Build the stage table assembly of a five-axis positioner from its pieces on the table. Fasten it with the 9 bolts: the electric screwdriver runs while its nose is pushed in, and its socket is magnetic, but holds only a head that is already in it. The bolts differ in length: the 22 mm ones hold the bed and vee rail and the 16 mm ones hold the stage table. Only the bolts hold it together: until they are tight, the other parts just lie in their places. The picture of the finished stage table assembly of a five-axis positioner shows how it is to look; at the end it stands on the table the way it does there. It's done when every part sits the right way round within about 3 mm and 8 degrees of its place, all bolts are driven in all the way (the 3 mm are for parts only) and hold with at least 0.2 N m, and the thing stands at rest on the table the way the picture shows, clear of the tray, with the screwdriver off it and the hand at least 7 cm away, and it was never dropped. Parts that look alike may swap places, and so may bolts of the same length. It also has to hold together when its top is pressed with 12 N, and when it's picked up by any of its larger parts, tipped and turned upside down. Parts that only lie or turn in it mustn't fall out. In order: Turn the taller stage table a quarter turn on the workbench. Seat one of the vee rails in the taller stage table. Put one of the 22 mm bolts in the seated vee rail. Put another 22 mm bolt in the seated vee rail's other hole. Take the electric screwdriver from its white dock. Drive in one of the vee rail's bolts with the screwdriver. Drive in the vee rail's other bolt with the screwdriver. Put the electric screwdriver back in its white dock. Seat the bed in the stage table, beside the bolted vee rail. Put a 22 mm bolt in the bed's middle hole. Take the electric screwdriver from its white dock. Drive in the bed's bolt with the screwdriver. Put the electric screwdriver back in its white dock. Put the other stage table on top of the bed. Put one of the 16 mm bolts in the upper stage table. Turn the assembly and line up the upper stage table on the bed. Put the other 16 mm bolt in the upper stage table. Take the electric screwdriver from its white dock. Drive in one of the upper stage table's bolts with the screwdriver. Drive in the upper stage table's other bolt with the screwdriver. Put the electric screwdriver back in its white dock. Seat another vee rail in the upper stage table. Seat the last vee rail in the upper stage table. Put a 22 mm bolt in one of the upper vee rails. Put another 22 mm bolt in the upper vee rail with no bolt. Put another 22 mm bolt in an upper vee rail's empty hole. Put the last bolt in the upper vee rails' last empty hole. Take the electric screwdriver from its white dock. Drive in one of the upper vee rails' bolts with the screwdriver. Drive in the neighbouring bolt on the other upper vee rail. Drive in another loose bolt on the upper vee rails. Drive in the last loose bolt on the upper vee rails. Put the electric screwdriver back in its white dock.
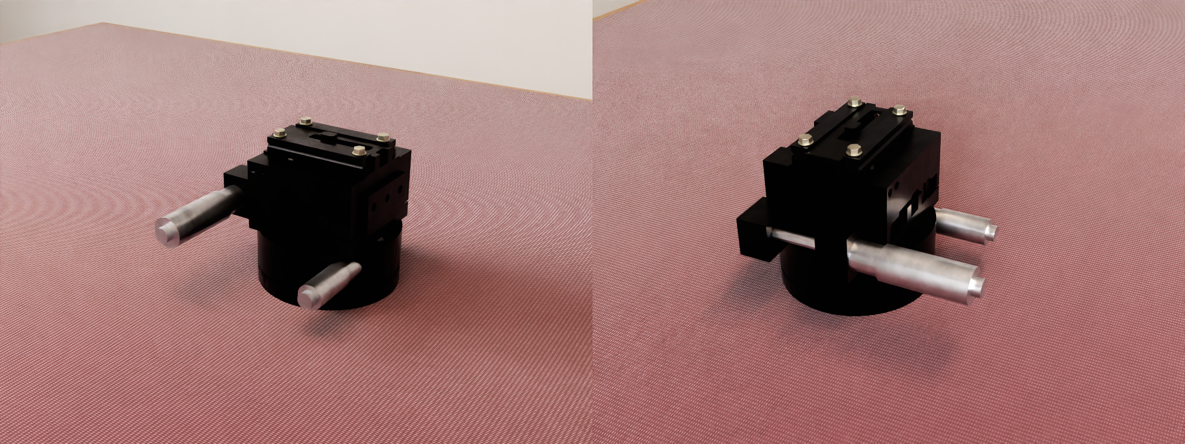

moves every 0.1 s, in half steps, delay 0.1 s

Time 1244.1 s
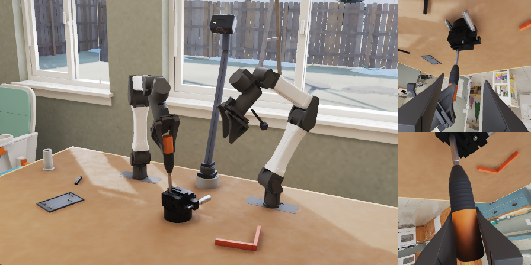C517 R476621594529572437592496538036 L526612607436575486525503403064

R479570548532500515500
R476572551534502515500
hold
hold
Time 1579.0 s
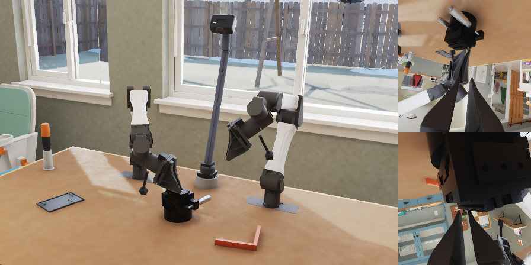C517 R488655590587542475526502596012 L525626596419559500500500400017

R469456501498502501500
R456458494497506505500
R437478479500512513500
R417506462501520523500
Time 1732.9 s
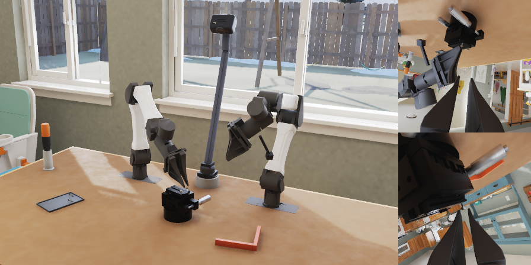C517 R492651597549546426587480545012 L525626596419559500500500400017

R466456510506508498500
R446472500516518497500
R428490489524526495500
R418504485527532492500
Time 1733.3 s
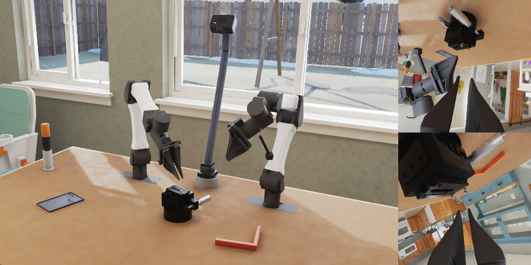C517 R485646598545550426589477538012 L525626596419559500500500400017

R417508488529534491500
R417510490529534491500
R417512494529534491500
R418512498528536489500
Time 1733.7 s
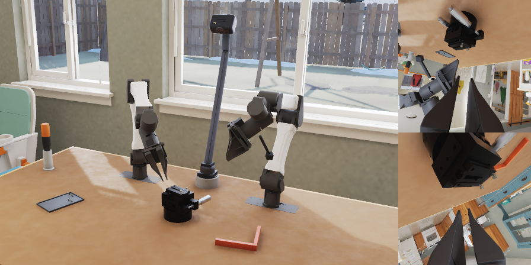C517 R471647596533560427593468515012 L525626596419559500500500400017

R419510502528536487500
R422508505528536487500
R423508507528536487500
R426506512527536486500
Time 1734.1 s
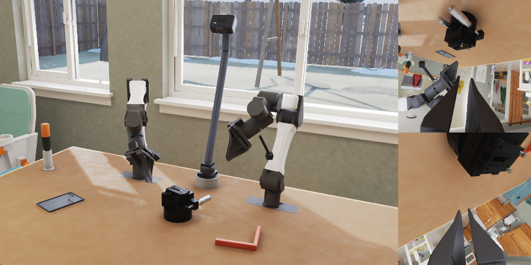C517 R457649597522570432592461490012 L525626596419559500500500400017

R427504516525536486500
R431502519525536486500
R432502523524538484500
R434502522523538485500
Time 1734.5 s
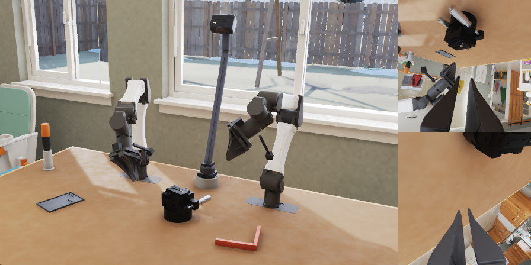C517 R445650600514578439583458465012 L525626596419559500500500400017

R434502524523538485500
R436502522522538483500
R437504521522538483500
R439508519522538483500
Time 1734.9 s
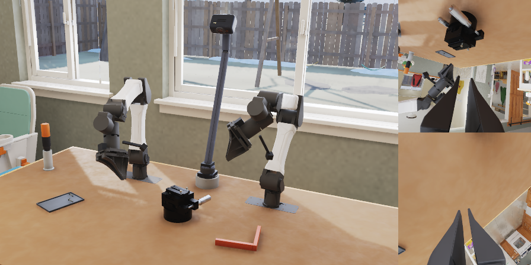C517 R433651604509585448569457441012 L525626596419559500500500400017

R438512515522538483500
R437514513519538482500
R436518511519538482500
R437520513519540482500
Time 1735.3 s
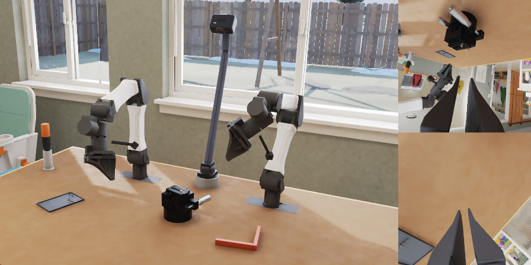C517 R423653606507590457549459423012 L525626596419559500500500400017

R436522511519540482500
R437522513517540480500
R438522515517538480500
R438524517517538480500
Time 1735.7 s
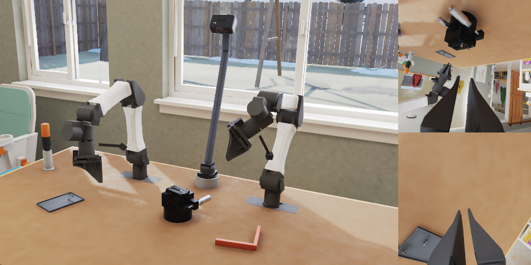C517 R412657609508593465525464410012 L525626596419559500500500400017

R437524519517540480500
R438524523517540480500
R439524527516540478500
R442524528516540478500
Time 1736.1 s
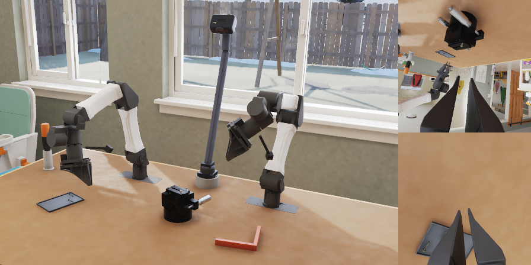C517 R401661612511596473500472404012 L525626596419559500500500400017

R442524530514540479500
R442522530514540479500
R443522532514540479500
R445522531514540479500
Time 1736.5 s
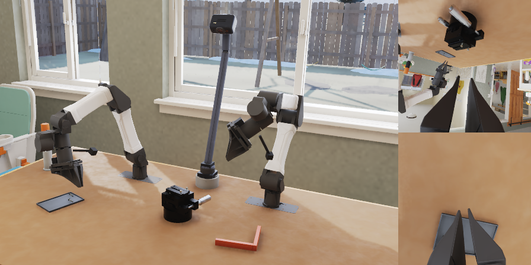C517 R392665617517596478475483405012 L525626596419559500500500400017

R446522535514540479500
R448524537513538479500
R451530538511538480500
R463538530508528485500
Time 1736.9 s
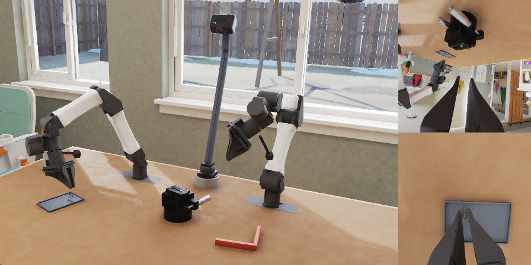C517 R383669624524595481452494412012 L525626596419559500500500400017

R477542520505518490500
R490540509
R497534505
R501524502
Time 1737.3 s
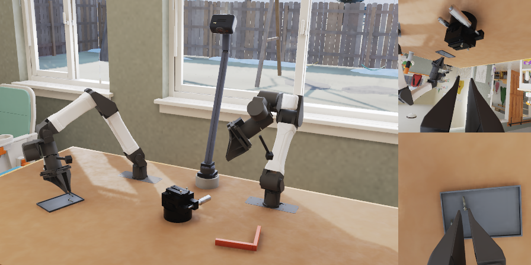C517 R379675627527595481444499417012 L525626596419559500500500400017

hold
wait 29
R500506500
R500514500
R502520499
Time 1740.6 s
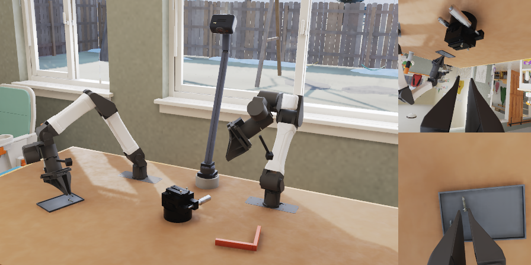C517 R379677627527595481444500417012 L525626596419559500500500400017

R506524498
R506524498
R504522499
R504520499
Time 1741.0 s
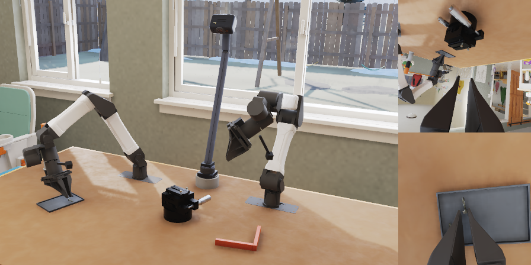C517 R379680627527595481443500417012 L525626596419559500500500400017

R505514496
hold
hold
hold
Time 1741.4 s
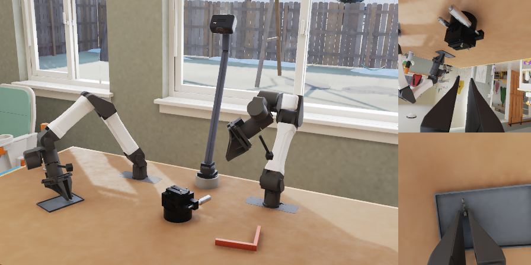C517 R379682627527595481443500418012 L525626596419559500500500400017

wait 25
R504506499499500496495
hold
hold
hold
R501502498
R499490498500500500497
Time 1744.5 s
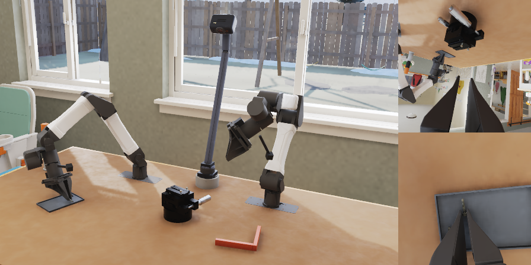C517 R380682627527594481443500418008 L525626596419559500500500400017

R498476501
R496466499
R497458497
R494460495499500504500
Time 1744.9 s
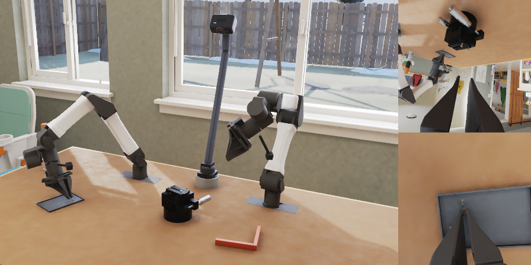C517 R380680627528594481443501418008 L525626596419559500500500400017

R495466497
R496478499
hold
hold
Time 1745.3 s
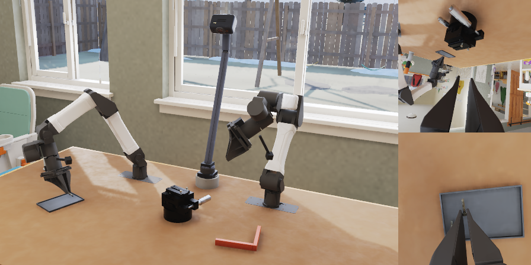C517 R379675626527594481443500418008 L525626596419559500500500400017

hold
R498494501
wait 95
R505492494501494504500
R516486485502484512500
R525482473501472518500
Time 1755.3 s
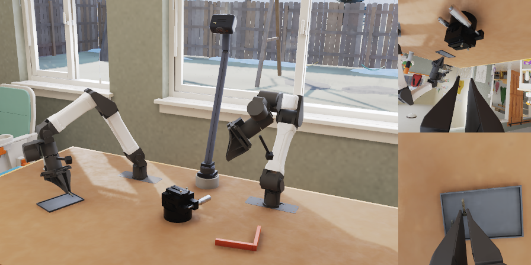C517 R380675626527595482444500417008 L525626596419559500500500400017

R534478467503466522500
R538478466503462524500
R537480464502462527500
R539482465500462527500
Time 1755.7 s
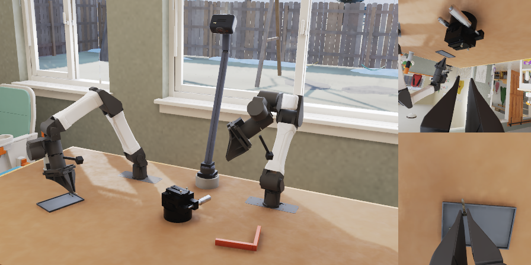C517 R385672621518598488462496408008 L525626596419559500500500400017

R539484465500462527500
R540488467500462527500
R540494467500462527500
R543496468498462528500
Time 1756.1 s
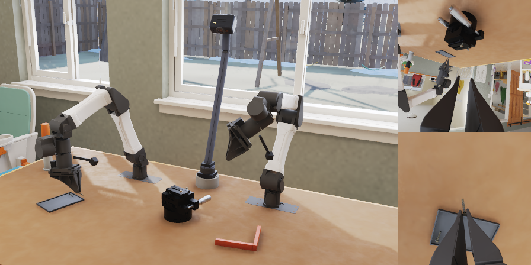C517 R392669614504599491485492402008 L525626596419559500500500400017

R544496468497462526500
R546492467496462526500
R549490468496462526500
R551488470496462528500
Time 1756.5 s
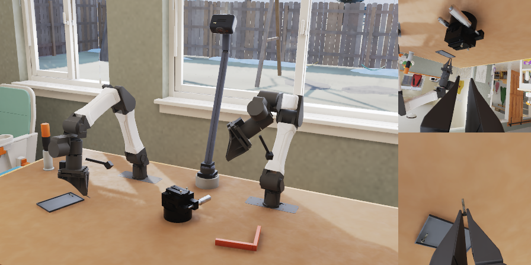C517 R400669609491599489509490401008 L525626596419559500500500400017

R553486469494464529500
R555486469492464530500
R555484469492464528500
R558482470492464528500
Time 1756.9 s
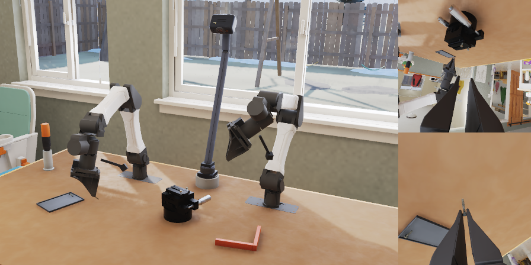C517 R409667603477596482531490406008 L525626596419559500500500400017

R558480472491464526500
R561478473489464526500
R563476474487464527500
R566474476485464527500
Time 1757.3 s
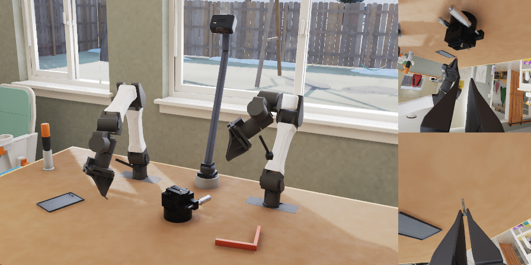C517 R419664598468590472552492415008 L525626596419559500500500400017

R569472479485464527500
R571468480485464527500
R576464483483466528500
R579460486481466527500
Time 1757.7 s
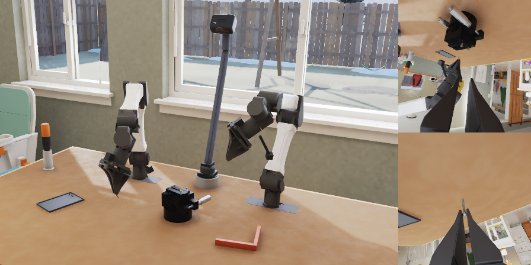C517 R430659594462582457570495429008 L525626596419559500500500400017

R583458491480466525500
R585456497480466523500
R587454503478466523500
R590452508476466524500
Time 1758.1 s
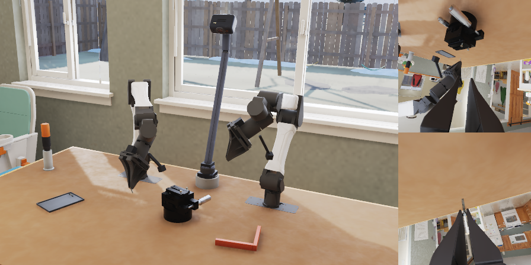C517 R445652593461570440583499444008 L525626596419559500500500400017

R593452516475468522500
R596458521473468521500
R597470529472468519500
R592482533474470516500
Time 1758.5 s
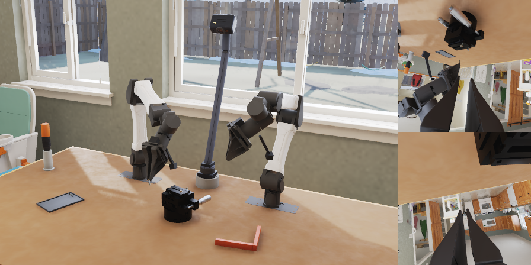C517 R461645595466555424592503461008 L525626596419559500500500400017

R582492536477474513500
R561504529482482510500
R537520520489490505500
R518530511
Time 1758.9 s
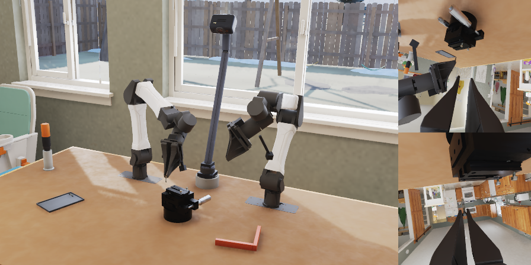C517 R474645600474543414596507474008 L525626596419559500500500400017

R506530505496498501500
R502524499
hold
hold
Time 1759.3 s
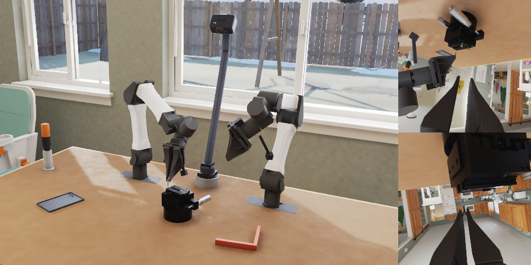C517 R475649601475541412597506475008 L525626596419559500500500400017

hold
R501506502
hold
hold
hold
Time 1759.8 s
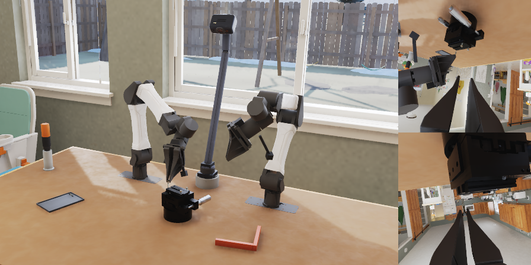C517 R475649601475541412597506475008 L525626596419559500500500400017

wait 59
R501506502
R501510502
R501512502
R501512504
R501510504
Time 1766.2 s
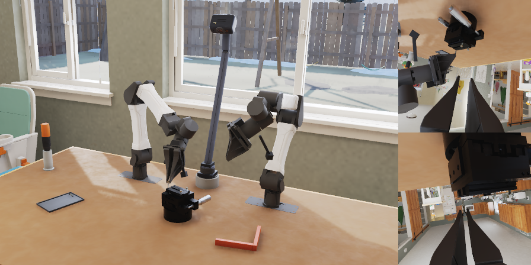C517 R475650601475541412597507475008 L525626596419559500500500400017

R501510502
R501512502
R501514502
hold
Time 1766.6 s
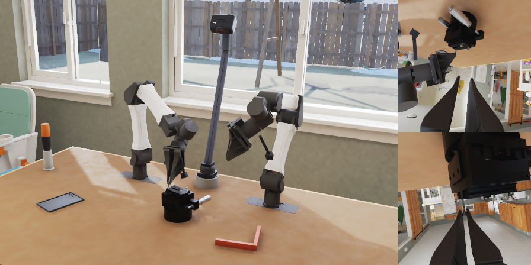C517 R476651601475541412597506475008 L525626596419559500500500400017

hold
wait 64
R498510501
R498512499
R498514499
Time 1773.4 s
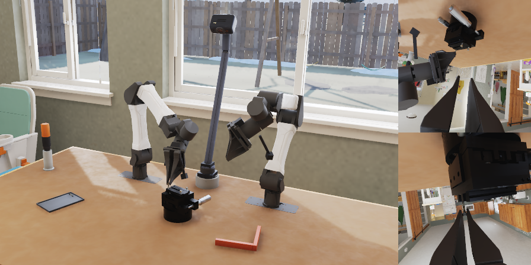C517 R475652601475540412597506475008 L525626596419559500500500400017

R500514500
hold
R498508501502500499504
hold
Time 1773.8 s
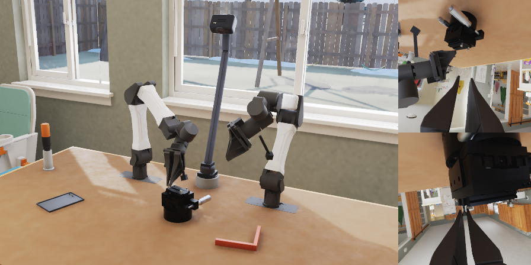C517 R476653601475540412597506475008 L525626596419559500500500400017

R498508501
hold
hold
hold
